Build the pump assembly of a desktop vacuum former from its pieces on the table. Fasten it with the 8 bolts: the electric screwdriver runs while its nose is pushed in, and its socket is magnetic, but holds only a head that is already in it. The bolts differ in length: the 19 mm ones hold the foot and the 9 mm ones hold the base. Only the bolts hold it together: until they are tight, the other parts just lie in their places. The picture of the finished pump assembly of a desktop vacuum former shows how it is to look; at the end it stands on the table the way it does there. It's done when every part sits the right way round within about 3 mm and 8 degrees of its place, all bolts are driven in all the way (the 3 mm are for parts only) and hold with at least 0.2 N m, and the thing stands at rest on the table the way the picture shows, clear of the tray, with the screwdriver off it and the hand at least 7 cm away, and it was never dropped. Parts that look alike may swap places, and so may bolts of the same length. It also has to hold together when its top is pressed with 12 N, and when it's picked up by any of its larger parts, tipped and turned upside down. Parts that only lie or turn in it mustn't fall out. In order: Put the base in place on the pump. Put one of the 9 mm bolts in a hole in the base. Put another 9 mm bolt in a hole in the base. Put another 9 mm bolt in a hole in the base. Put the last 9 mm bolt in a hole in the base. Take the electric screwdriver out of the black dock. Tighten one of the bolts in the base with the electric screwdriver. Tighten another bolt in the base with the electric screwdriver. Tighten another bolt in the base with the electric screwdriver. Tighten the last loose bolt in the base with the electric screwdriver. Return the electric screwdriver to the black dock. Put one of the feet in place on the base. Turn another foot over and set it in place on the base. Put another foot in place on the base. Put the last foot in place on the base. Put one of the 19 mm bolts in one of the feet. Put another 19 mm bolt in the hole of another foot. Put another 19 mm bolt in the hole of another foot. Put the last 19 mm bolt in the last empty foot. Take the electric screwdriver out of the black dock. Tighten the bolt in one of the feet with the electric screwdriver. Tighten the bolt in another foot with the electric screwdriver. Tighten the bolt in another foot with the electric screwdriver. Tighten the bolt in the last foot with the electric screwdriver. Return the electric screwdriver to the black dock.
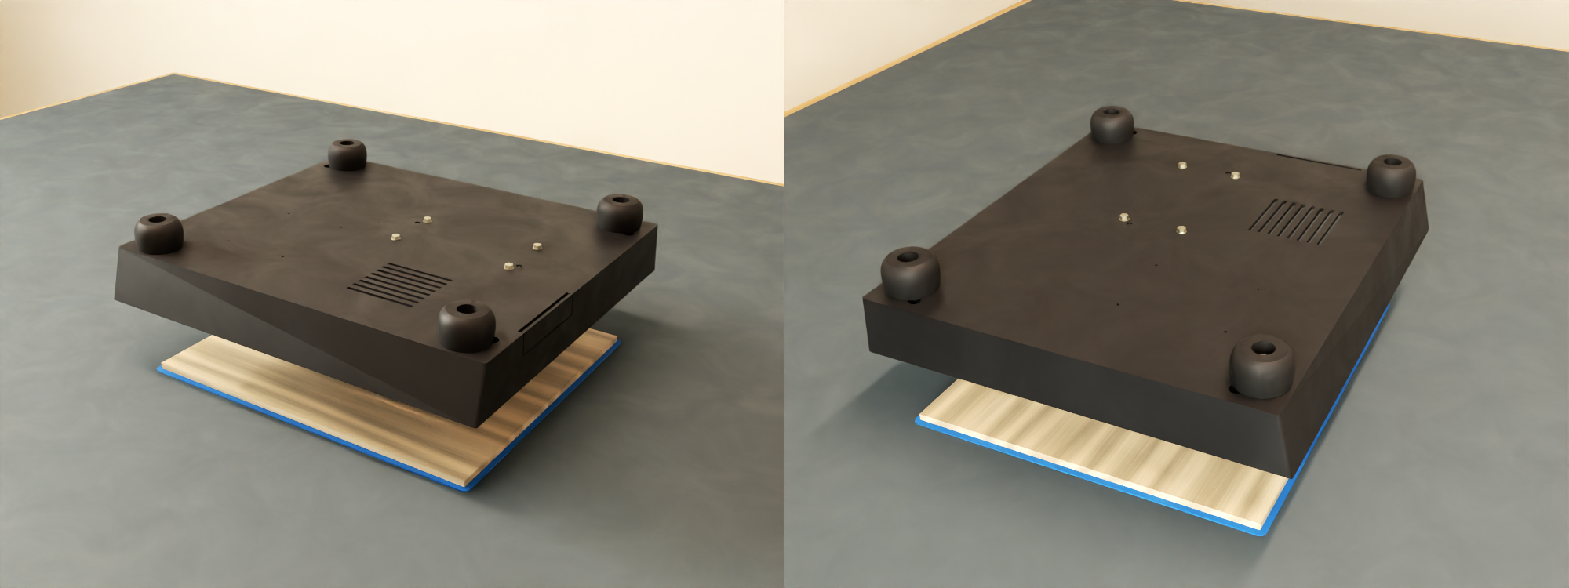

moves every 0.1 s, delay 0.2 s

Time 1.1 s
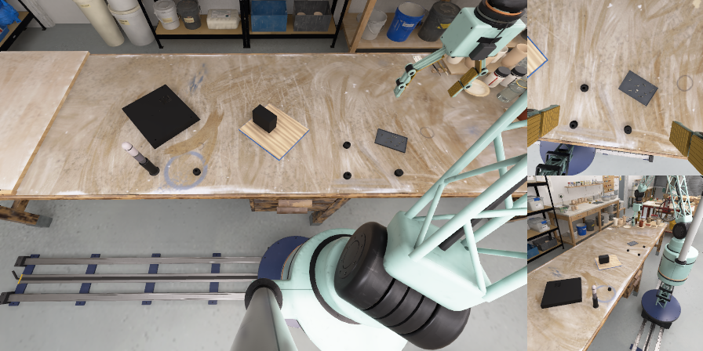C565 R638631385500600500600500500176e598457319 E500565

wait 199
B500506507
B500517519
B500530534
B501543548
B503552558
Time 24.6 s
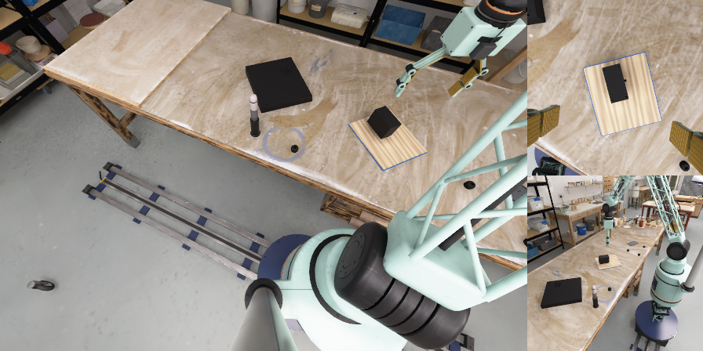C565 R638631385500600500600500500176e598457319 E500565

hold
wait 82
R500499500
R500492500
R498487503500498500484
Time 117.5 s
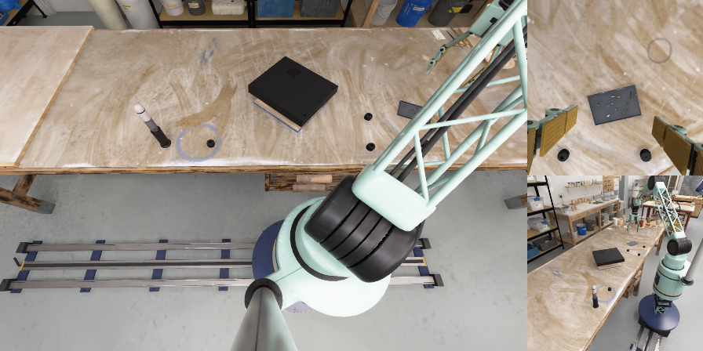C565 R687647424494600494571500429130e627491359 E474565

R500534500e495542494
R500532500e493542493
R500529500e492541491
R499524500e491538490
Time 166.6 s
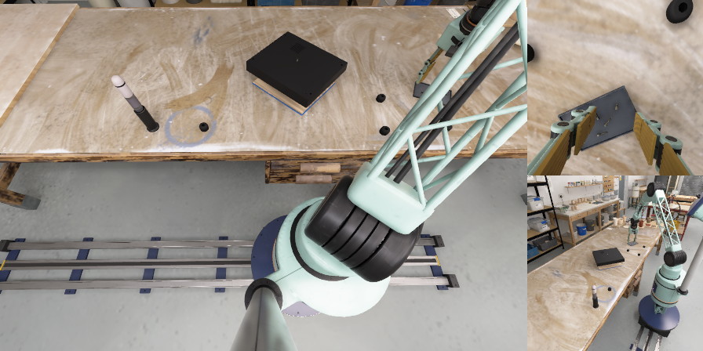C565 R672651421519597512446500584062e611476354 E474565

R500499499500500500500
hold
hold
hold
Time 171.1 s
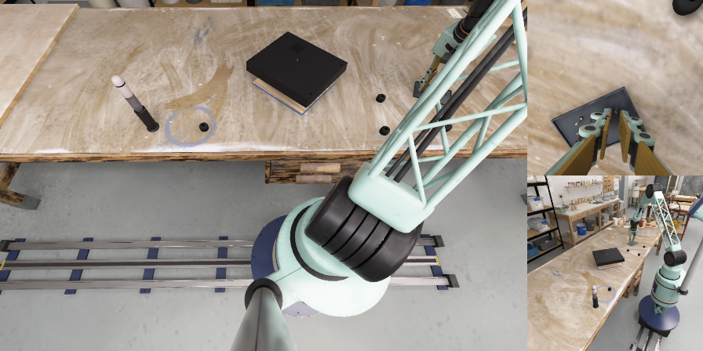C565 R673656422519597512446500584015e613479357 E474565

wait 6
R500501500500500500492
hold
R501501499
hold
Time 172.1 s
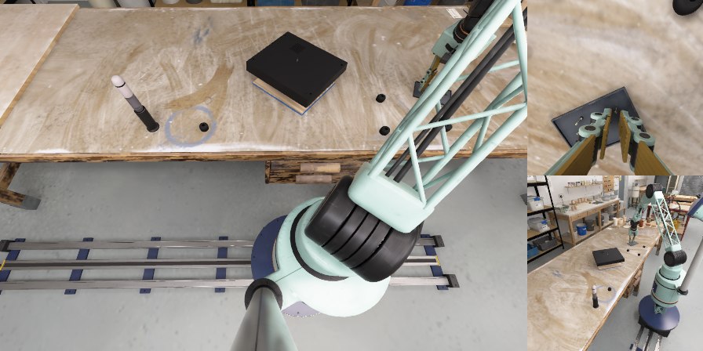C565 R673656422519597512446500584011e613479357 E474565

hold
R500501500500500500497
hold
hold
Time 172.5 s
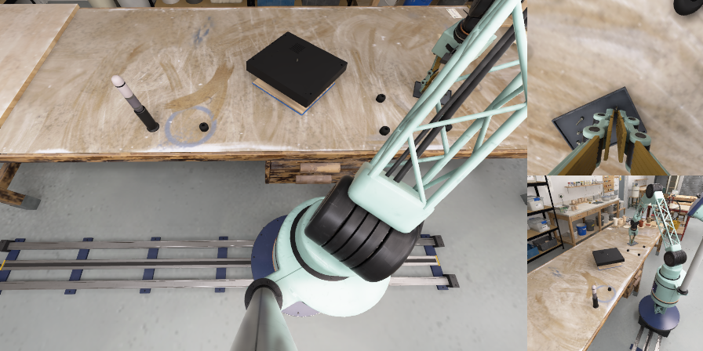C565 R673656421519597512446500584007e613479356 E474565

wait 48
R500494500
R499486500500501500500
R493476500499506503500
R486471500498513506500
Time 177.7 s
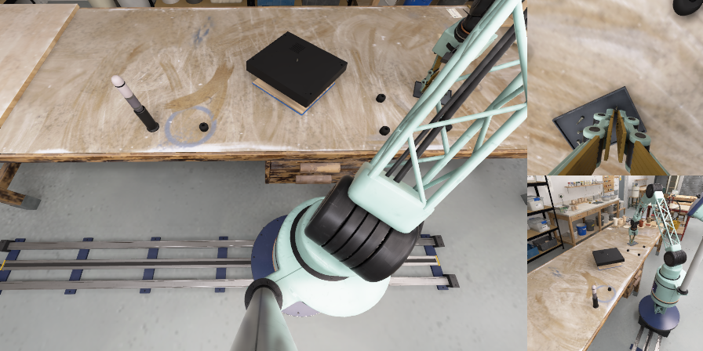C565 R673655421519597512446500584006e613479356 E474565

R480468500497522510500
R476467501495529514500
R472466502494532517500
R469465503494533519500
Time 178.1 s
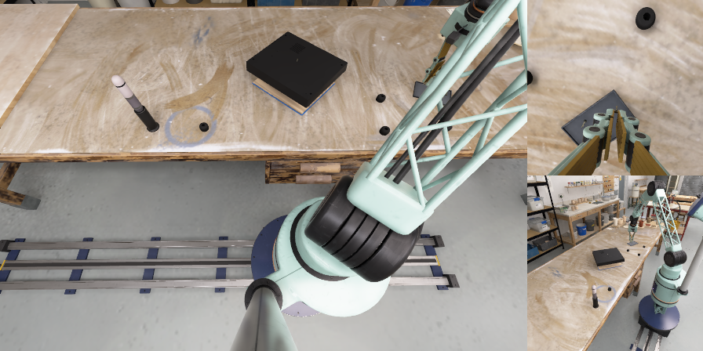C565 R667643421512599506467498595006e608473352 E474565

R465465503494532520500
R461467503493531522500
R454471502493530522500
R450475501492529522500
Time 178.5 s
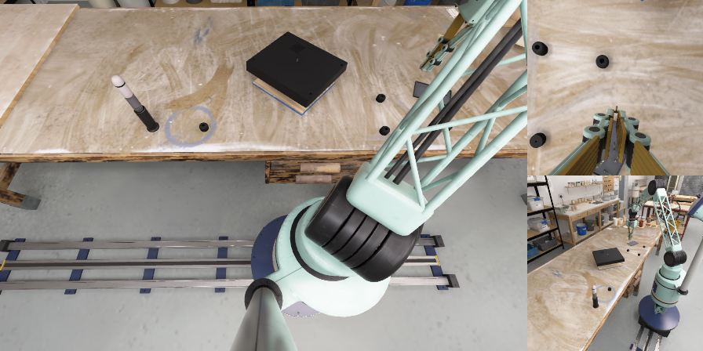C565 R653628422488599499514503599006e606471350 E474565

R451481501492529523500
R457488503492530523500
R460492503491530523500
R459493503489530523500
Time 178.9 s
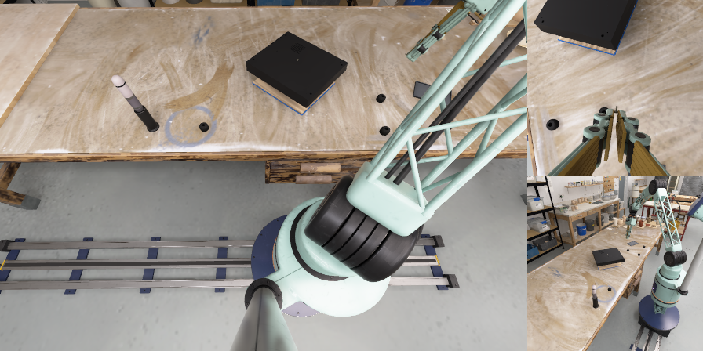C565 R634619423461592500551522583006e607470349 E474565

R457494503488529523500
R455495503487529523500
R455497503485529522500
R456498503483528521500
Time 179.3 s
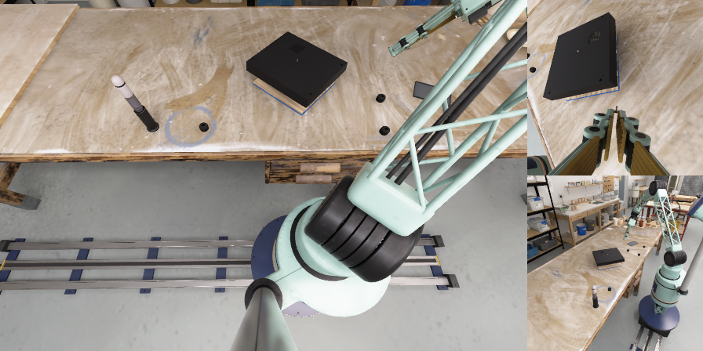C565 R616616424438578508570550551006e611473349 E474565

R456500503482526521500
R456500502481525521500
R457501502480525521500
R458500501479524521500
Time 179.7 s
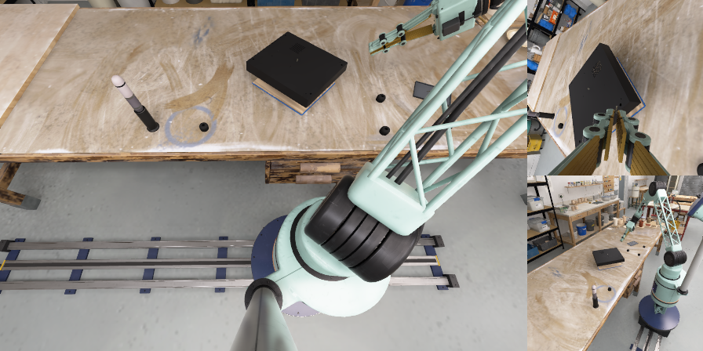C565 R598616425424562519564576507006e612474350 E474565

R461500501478522522500
R463500502477521522500
R465500502477520522500
R465499501476519522500
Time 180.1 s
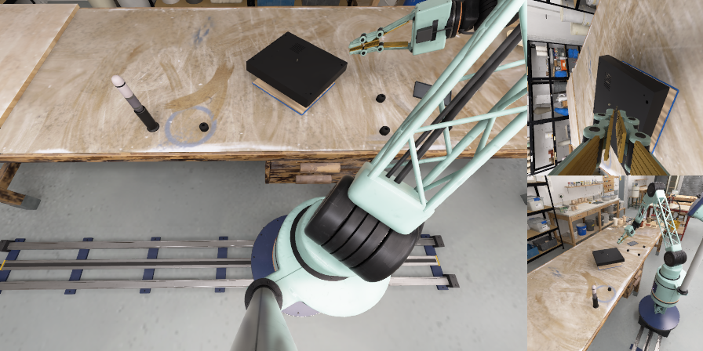C565 R581616426416546529535586464006e612476353 E474565

R465501501476517522500
R460502501477515521500
R453505502476512521500
R448506502475510522500
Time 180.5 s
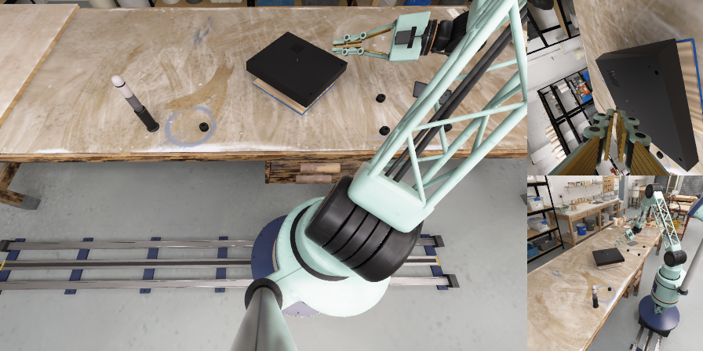C565 R566616427414532539496573431006e612479358 E474565

R450509502474510523500
R456510501474510524500
R464511501475510523500
R471512501477509521500
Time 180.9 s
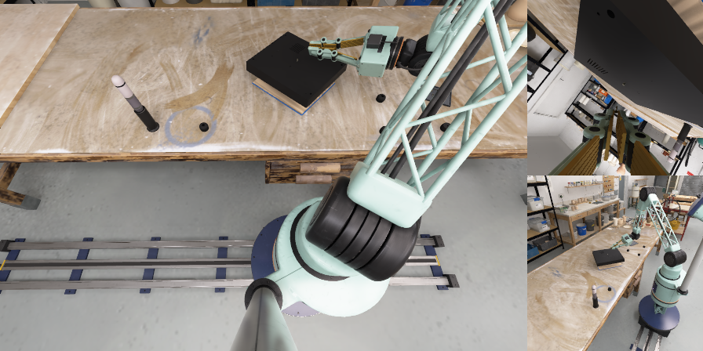C565 R546619428412520544466538414006e607486368 E474565

R477514501483506515500
R482518501491503509500
R489519500
R496519500
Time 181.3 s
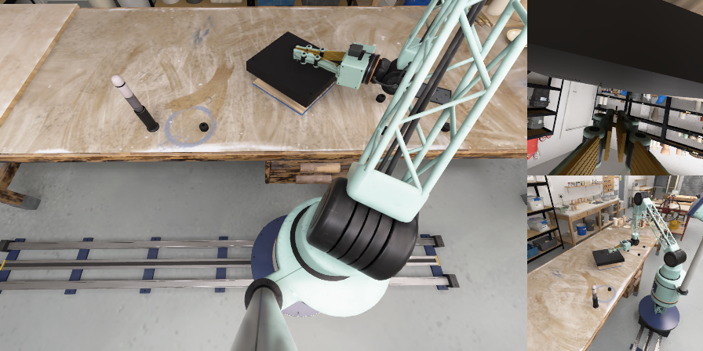C565 R534624428414511549450502413006e604496380 E474565

R500512500
R500505500
hold
hold
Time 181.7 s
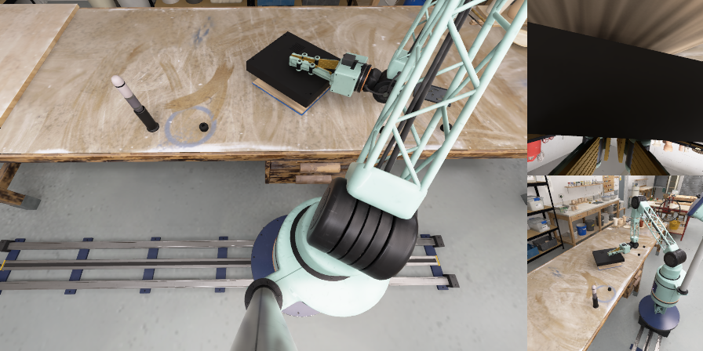C565 R532631428414509550450500413006e605505387 E474565

hold
hold
hold
hold
hold
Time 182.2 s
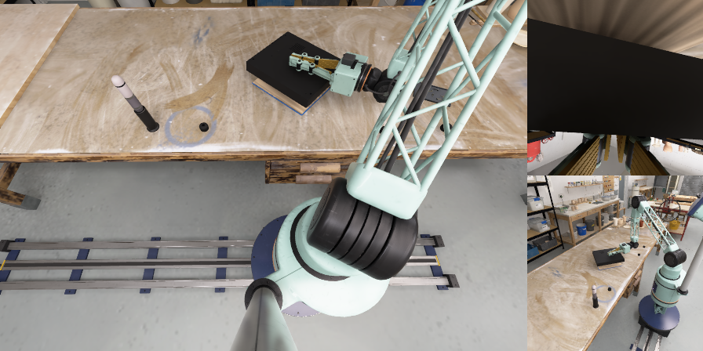C565 R532630428414509550450500413006e605504387 E474565

hold
R499502500500500501500
R498505499
R498505499501500502500
R499502499
hold
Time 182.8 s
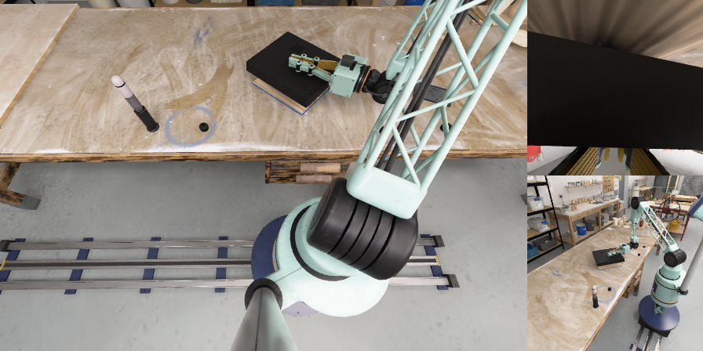C565 R531632428414509550450500413006e605506388 E474565

hold
hold
hold
hold
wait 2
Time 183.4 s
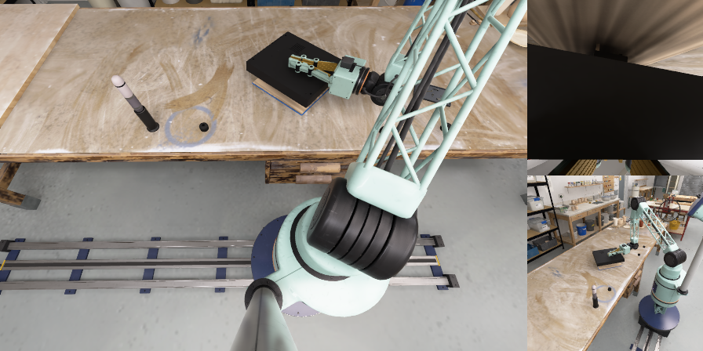C565 R531632428413507550450500413006e605508389 E474565

hold
R500500500499500499500
R500500500499500498500
R500500501498499497500
R500500501
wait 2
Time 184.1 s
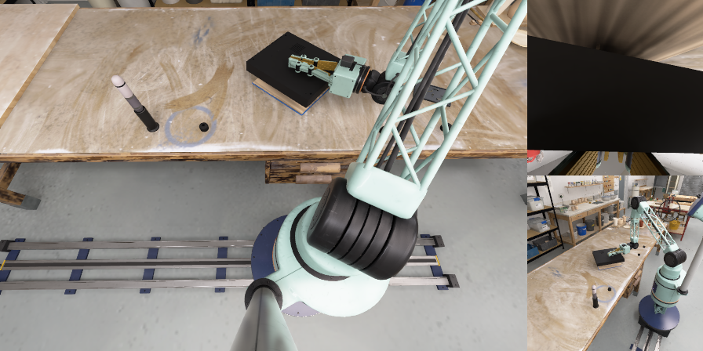C565 R531632428413510549451499413006e605506388 E474565

hold
hold
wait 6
R500502500
R499503500
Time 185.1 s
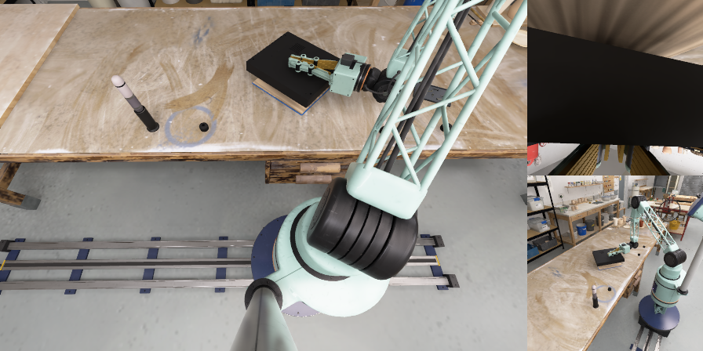C565 R531632428413511549451499413006e604504387 E474565

hold
R499501500
hold
hold
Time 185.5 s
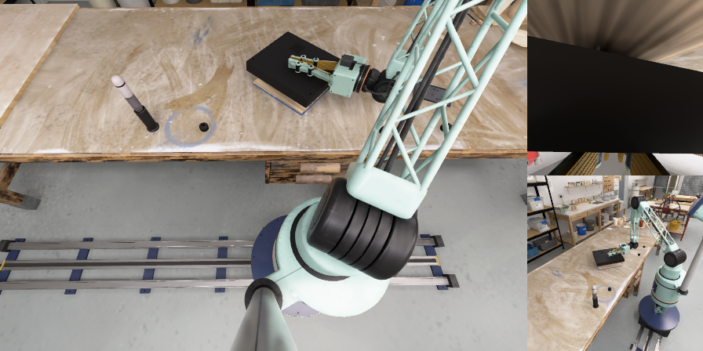C565 R531632428413511549451499413006e604505388 E474565

hold
hold
hold
hold
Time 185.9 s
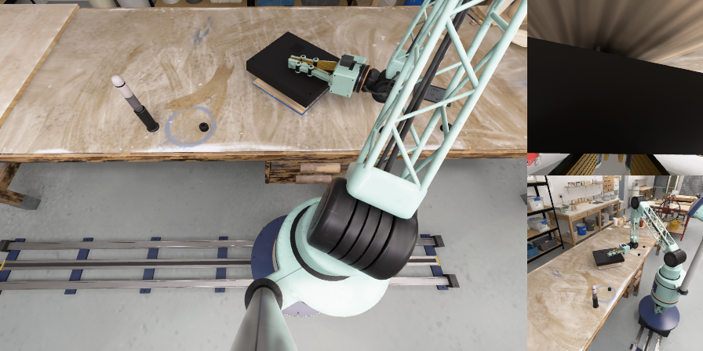C565 R531633428413511549451499413006e604505388 E474565

hold
hold
hold
hold
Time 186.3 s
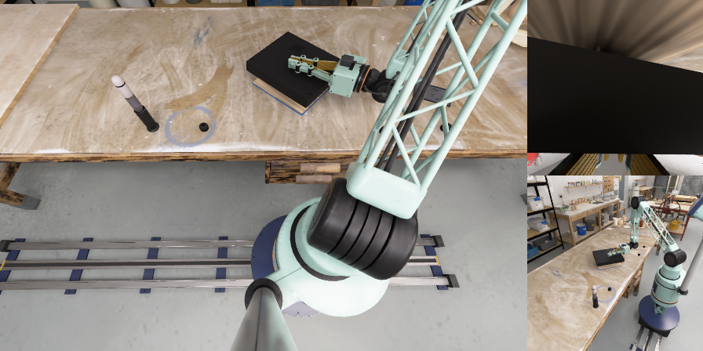C565 R531633428413511549451499413006e604505388 E474565

hold
hold
hold
hold
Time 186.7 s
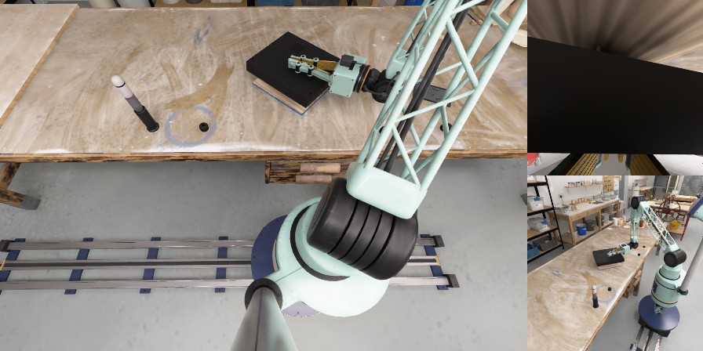C565 R531633428413511549451499413006e604505388 E474565

hold
hold
hold
hold
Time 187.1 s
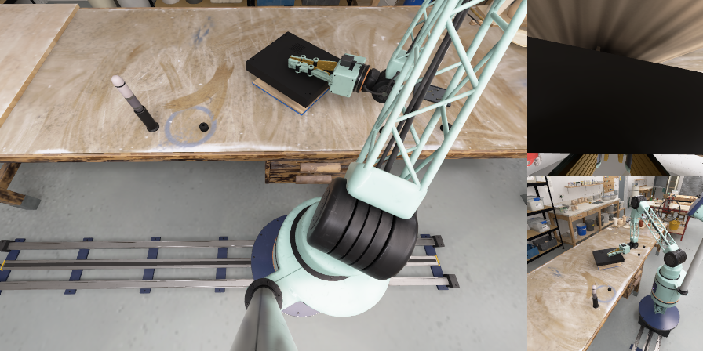C565 R531633428413511549451499413006e604505388 E474565

hold
hold
hold
hold
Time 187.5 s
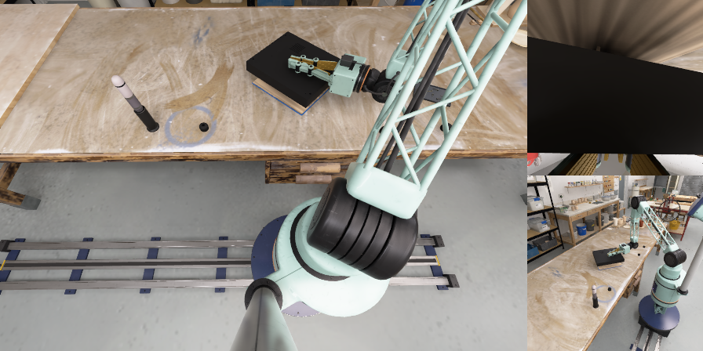C565 R531633428413511549451499413006e604505388 E474565

hold
hold
hold
hold
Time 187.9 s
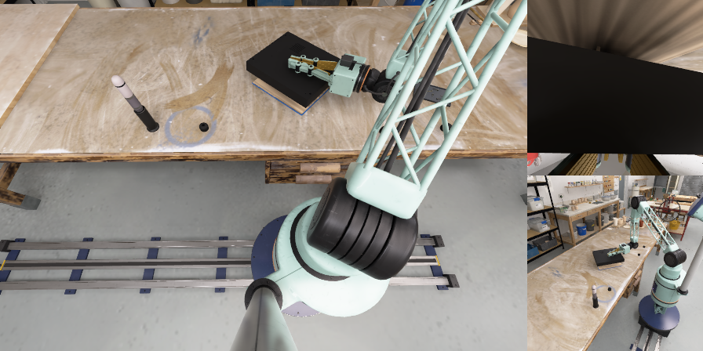C565 R531633428413511549451499413006e604505388 E474565

hold
hold
hold
hold
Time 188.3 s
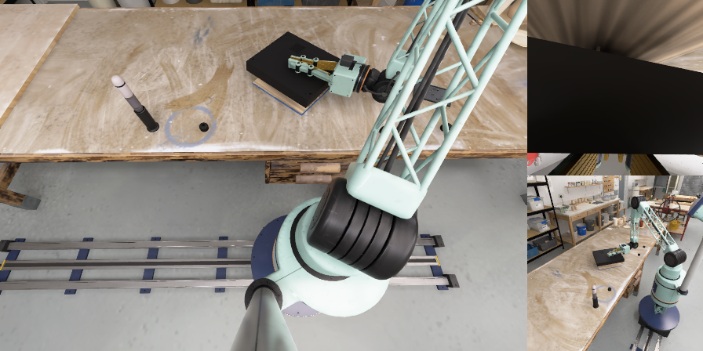C565 R531633428413511549451499413006e604505388 E474565

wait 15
R499501500
R499502500500500500510
hold
hold
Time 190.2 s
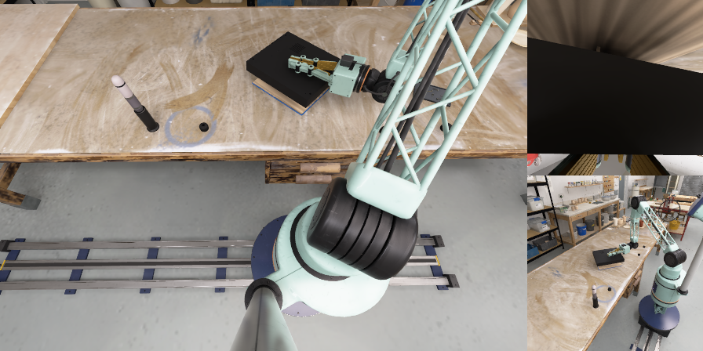C565 R531633428413511549451499413006e604505388 E474565

hold
hold
hold
hold
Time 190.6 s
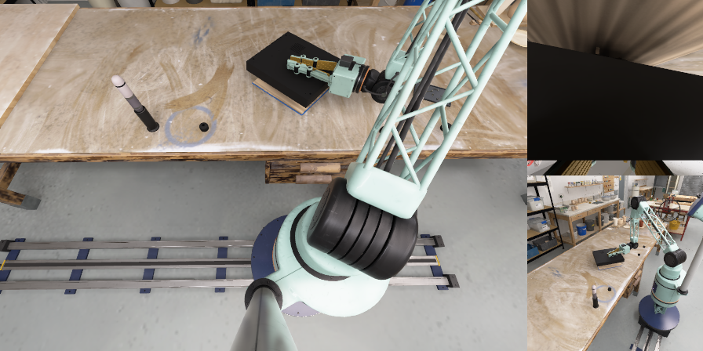C565 R531633428413511549451499413016e604506388 E474565

R501495500
R501488500500500500503
R512480499498501499500
R527475499496501497500
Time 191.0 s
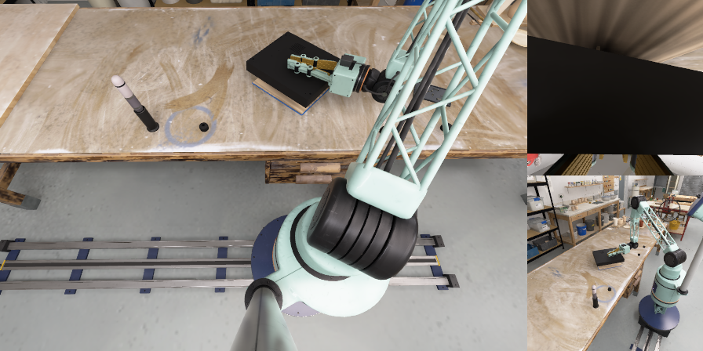C565 R531632428413511549451499413016e604505387 E474565

R543476497493502494497
R551482497492503493500
R556486496492504493500
R558491497494505493500
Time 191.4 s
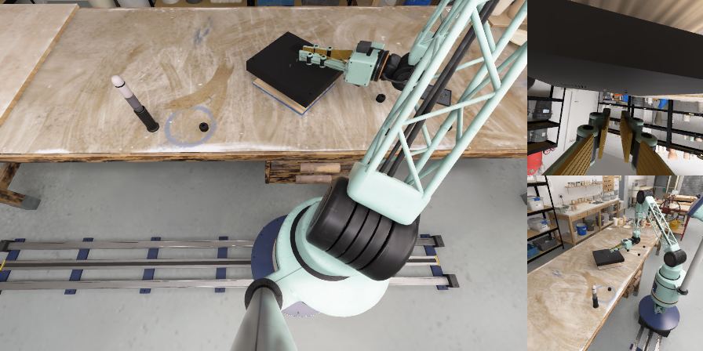C565 R544622427415519550449496414018e606492375 E474565

R558493496493505492500
R560496498491506491500
R558496498489506491500
R557497498487506490500
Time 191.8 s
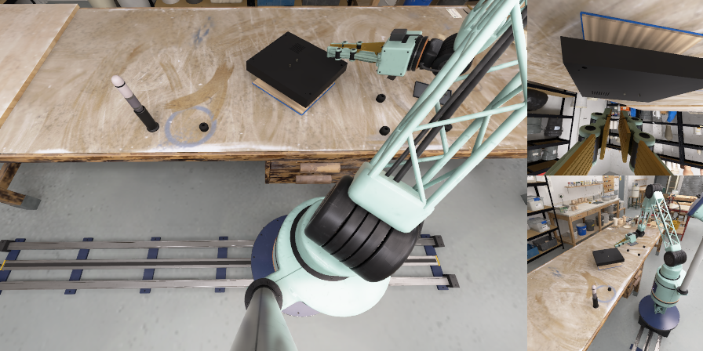C565 R568619425421532553442492419015e613480357 E474565

R556499497486507490500
R556500497487508489500
R557501497488509490500
R558500495489510490500
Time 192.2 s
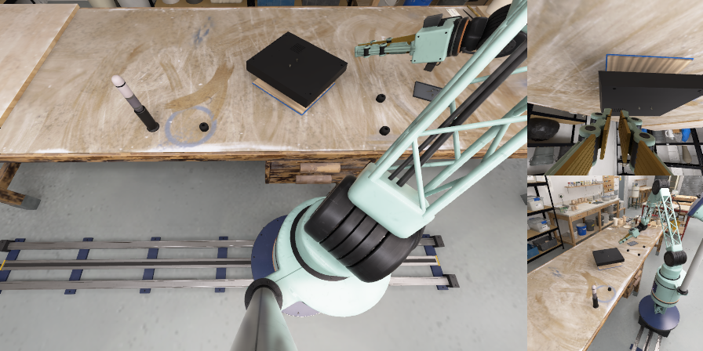C565 R592618424430550552434486426015e614471343 E474565

R560502495488511490500
R560504496488512490500
R561507498487514490500
R561507499486516490500
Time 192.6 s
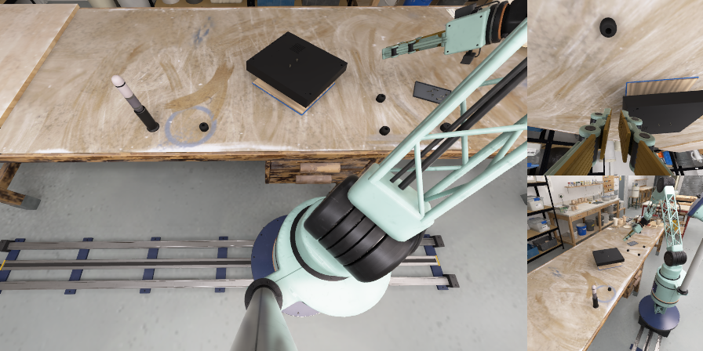C565 R616618422444565551423483438015e614466334 E474565

R561509498486517490500
R560513497487517490500
R558518496489517490500
R556521495491517490500
